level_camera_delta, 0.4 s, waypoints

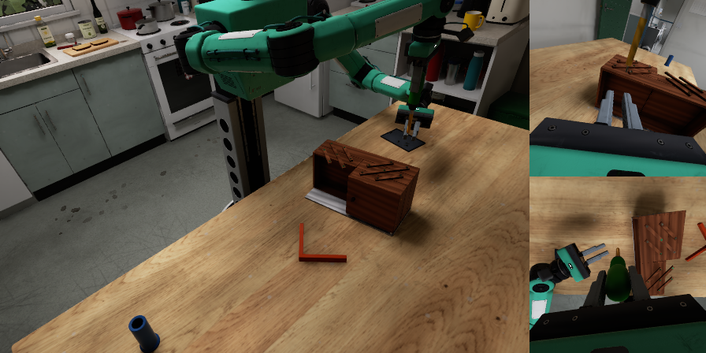R 383 408 879, 0 100 0, -60 0 -80, 34. L 408 599 920, -41 21 -89, -91 -6 41, 14. Base. Camera 1544, -6 61 79, 100 10 0

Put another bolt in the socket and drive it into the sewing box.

R415506455500500500466 L525528546537469511495 B500500500
